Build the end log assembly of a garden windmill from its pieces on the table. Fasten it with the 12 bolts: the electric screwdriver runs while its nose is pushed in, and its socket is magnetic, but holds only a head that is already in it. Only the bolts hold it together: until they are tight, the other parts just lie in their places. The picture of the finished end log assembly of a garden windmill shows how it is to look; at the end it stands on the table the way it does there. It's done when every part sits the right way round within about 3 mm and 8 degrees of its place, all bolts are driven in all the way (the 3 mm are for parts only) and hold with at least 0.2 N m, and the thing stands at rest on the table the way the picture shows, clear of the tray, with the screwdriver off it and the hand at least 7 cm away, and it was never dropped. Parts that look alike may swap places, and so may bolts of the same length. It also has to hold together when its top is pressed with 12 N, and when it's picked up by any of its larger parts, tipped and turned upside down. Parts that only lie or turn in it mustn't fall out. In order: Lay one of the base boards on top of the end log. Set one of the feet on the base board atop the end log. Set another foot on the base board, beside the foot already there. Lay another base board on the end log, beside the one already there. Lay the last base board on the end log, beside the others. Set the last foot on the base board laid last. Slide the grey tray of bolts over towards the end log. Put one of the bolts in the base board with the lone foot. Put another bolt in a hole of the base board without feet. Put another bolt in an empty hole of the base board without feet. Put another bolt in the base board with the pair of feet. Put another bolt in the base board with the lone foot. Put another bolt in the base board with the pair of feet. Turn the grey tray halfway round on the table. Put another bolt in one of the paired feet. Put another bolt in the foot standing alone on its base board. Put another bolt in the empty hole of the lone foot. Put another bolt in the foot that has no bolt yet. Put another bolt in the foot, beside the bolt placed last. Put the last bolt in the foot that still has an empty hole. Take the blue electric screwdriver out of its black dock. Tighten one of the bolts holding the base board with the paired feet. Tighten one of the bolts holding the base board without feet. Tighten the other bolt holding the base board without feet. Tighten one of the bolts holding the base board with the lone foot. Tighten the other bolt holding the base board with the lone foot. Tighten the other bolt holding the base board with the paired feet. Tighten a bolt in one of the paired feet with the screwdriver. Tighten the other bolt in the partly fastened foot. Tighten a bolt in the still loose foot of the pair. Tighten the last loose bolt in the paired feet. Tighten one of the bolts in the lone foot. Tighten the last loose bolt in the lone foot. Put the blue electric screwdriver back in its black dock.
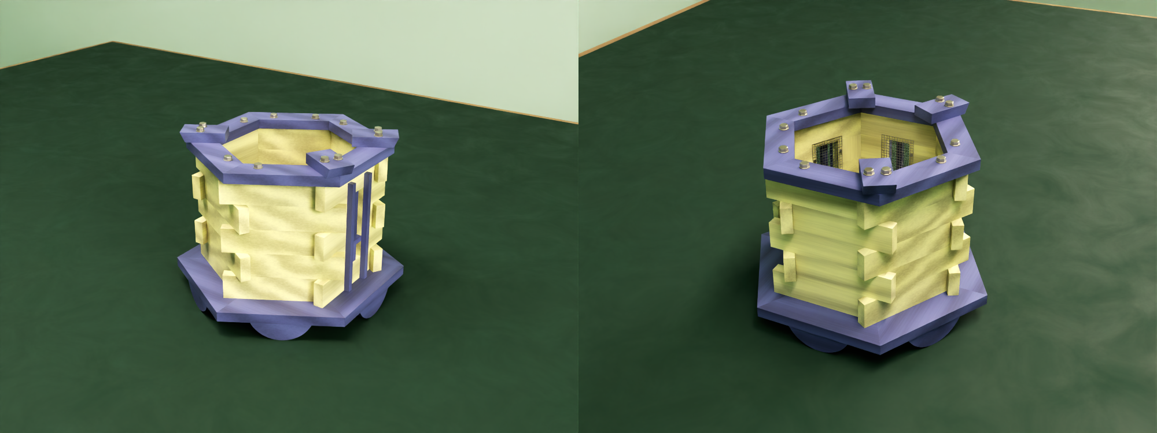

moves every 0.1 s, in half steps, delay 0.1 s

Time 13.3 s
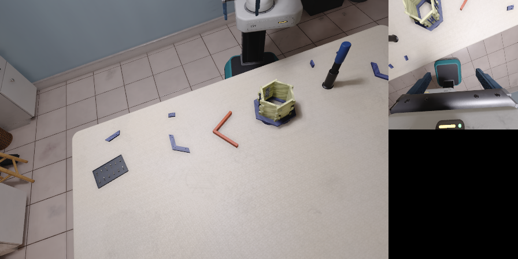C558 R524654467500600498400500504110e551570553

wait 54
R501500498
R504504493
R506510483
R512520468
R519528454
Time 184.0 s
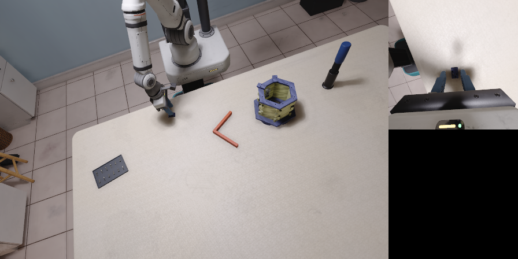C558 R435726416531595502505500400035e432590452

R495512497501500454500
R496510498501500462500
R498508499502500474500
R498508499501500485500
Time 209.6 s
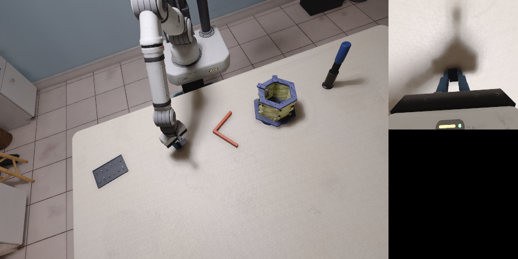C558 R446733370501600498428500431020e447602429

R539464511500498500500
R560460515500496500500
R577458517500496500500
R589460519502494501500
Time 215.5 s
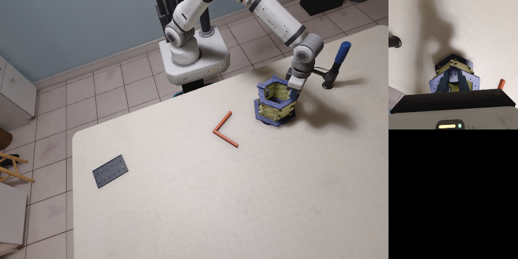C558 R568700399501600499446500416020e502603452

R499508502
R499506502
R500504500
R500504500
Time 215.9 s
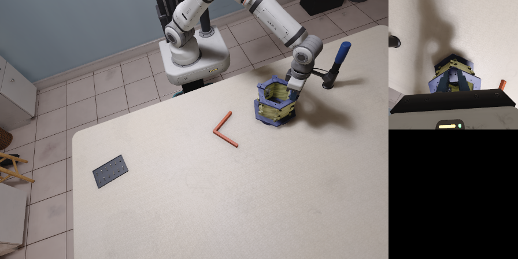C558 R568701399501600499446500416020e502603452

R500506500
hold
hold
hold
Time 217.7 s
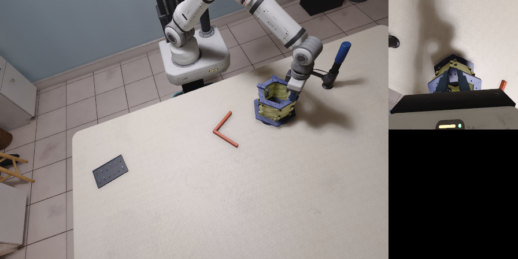C558 R568702399501600499446500416031e503603452

hold
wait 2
R500498500
R500494500
R500488500
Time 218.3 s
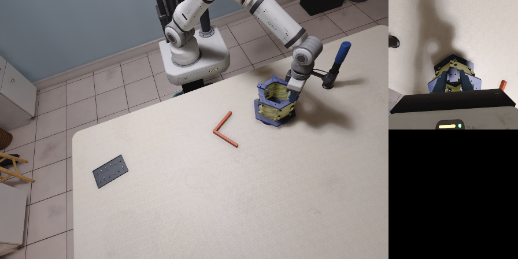C558 R568701399501600499446500416031e503603452

R500484500
R499484502
R499486502
hold
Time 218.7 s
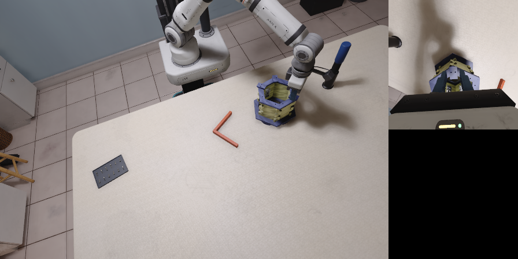C558 R568698399501600499446500416031e502602452

hold
R500500500
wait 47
R500496500
R500492500
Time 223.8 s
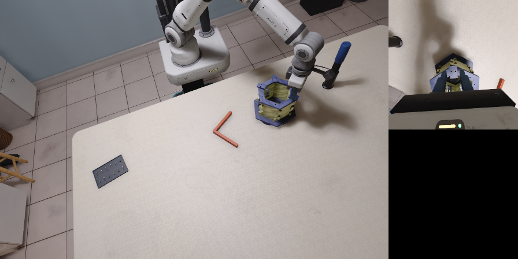C558 R568698399501600499446500416031e502602452

R492488498500498500500
R482484495500498500540
R463482492500496500540
R444482487500492500540
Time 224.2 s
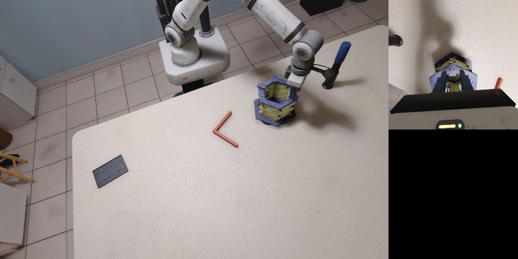C558 R566695398501600499447500415036e499600453

R424486481500488500540
R411492477500486500540
R401498474500486500540
R397498474500486500540
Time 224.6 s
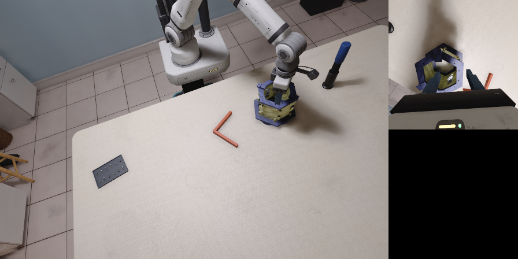C558 R549693394502600499455500411072e488594454

R395498473499484502534
R396498471501484503500
R397500472502484501500
R397502472500486500500
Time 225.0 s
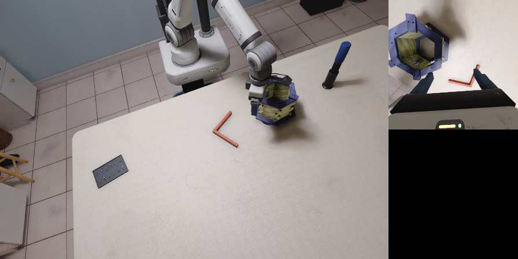C558 R526693388501600500466500406108e478590454

R397502474499486502500
R395506473499484502500
R397512472500484500500
R398516475500486500500
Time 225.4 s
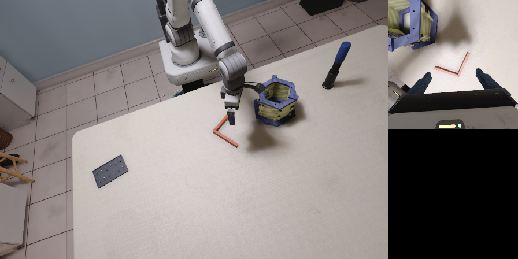C558 R503694382502600499477500403110e469588453

R400518476499486502500
R398520475499484502500
R397522472499484502500
R397522472499486502500
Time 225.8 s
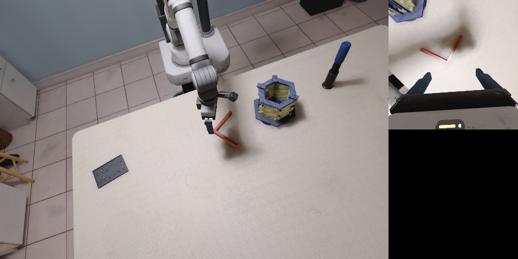C558 R481698377502600500488500401110e461589450

R399520473500486500500
R401520474500484500500
R399520473499484502500
R399520473499486502500
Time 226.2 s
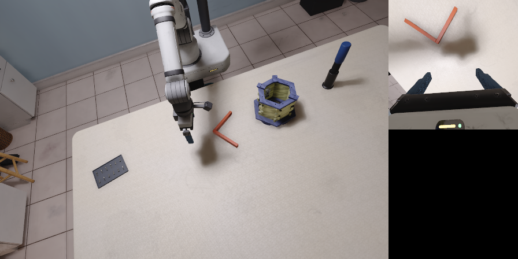C558 R459703371502600500500500400110e453591444

R399522473500486500500
R399520473500486500500
R399520473499484502500
R398520475499484502500
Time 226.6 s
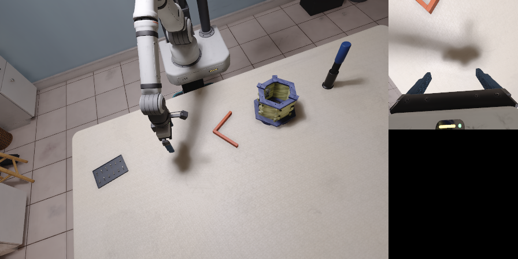C558 R437707366502600500511500401110e444596438

R399520473499486502500
R399520473499486502500
R399520473500484500500
R399522473500484500500
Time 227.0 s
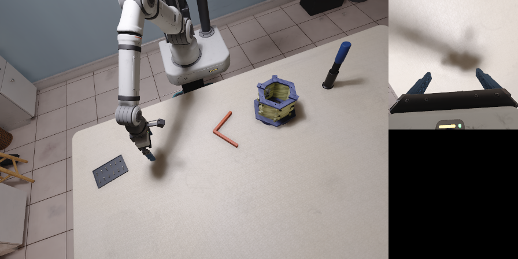C558 R415712360501600500522500402110e433603431

R397522472499486502500
R397520474499486502500
R397520474500484500500
R399522473500484500500
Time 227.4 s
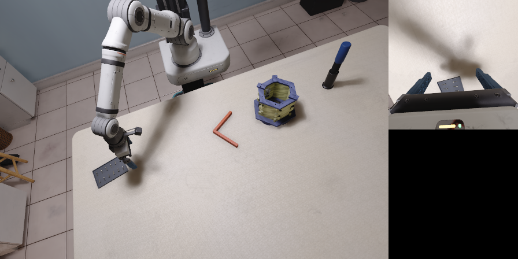C558 R393716354501600500533500406110e421613425

R404522473499486502500
R407522475497488501500
R421520479497488501500
R436518485500490500500
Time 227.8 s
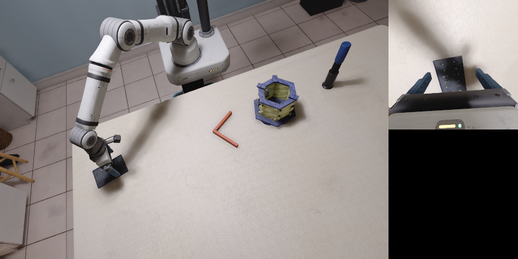C558 R372721349502600500543499410110e411625420

R458512490
R476508494499496502500
R490504497499498502500
hold
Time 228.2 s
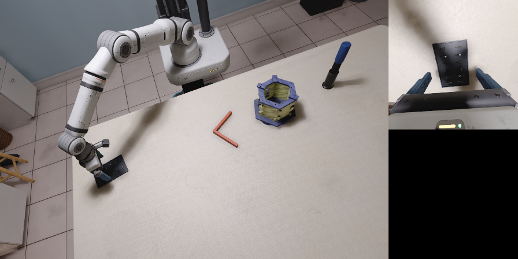C558 R364723347501600500547500412110e407631418

hold
hold
hold
hold
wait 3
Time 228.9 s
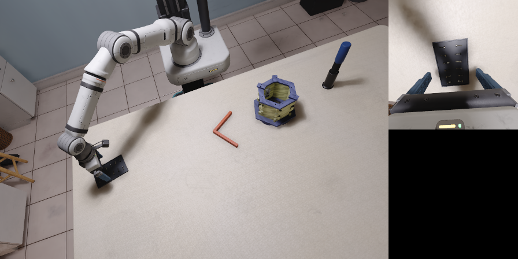C558 R364723346501600500547500412110e407631418

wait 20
R500504500
R500508500
R499518502500498500500
R501528503500496500500
R501534503500496500500
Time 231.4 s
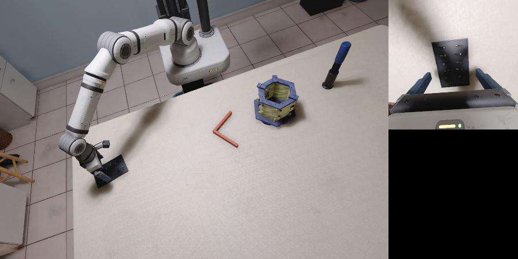C558 R363726347501600500548500412110e407632418

R502534501
R502528501
R502522501500498500500
R500514500
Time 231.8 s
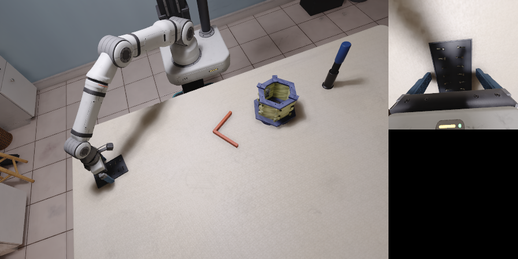C558 R364733347501600500549500413110e406635417

R500508500
hold
hold
R500500500500500500472
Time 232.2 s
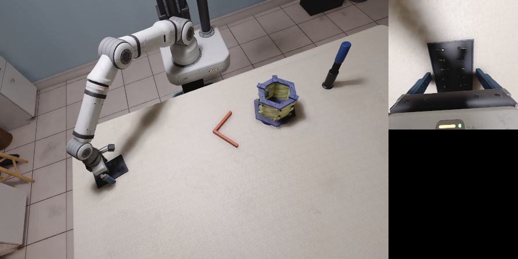C558 R364735347501600500550500413110e406635416

hold
hold
hold
hold
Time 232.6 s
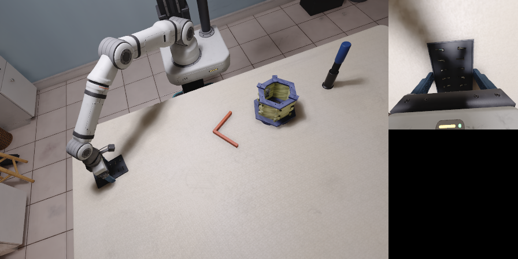C558 R364735347501600500550500413096e406635416

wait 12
R500498500
R500494500
R500492500
R503490499
R507486499
R517484498500498500500
